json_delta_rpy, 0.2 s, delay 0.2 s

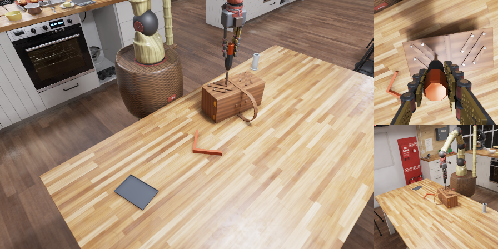R 460 148 1095, -2 0 -100, 35 94 -1, 31. Base. Camera 1090 -685 1587, -55 49 -67, 68 73 -2

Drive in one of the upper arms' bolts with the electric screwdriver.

{"arm": {"grip": 0.00}}
